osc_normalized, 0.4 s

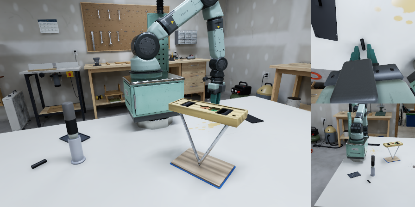R 30 358 58, 0 -1 -100, 34 -94 1, 25. Camera 816 -258 370, -91 30 -30, 33 94 -4

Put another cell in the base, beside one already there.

[-0.038, -0.011, -0.190, 0.000, 0.000, 0.000, 0.48]
